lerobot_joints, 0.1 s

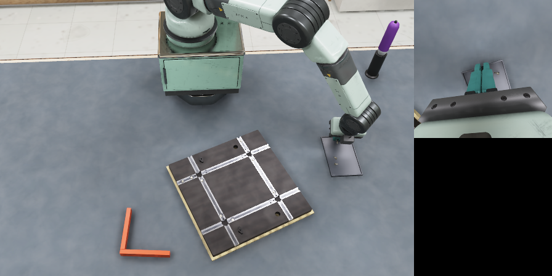R joints -43 69 15 79 7 44 52, 260 424 21, -37 5 -93, 14 99 0, 6. Camera 1001 -31 1071, -58 3 -81, 5 100 0
{"j1.pos": -43.1, "j2.pos": 69.4, "j3.pos": 14.9, "j4.pos": 79.1, "j5.pos": 6.7, "j6.pos": 44.3, "j7.pos": 52.5, "grip.pos": 6}

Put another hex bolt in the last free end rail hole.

{"j1.pos": -42.9, "j2.pos": 68.5, "j3.pos": 15.1, "j4.pos": 79.5, "j5.pos": 6.6, "j6.pos": 45.1, "j7.pos": 52.2, "grip.pos": 7}
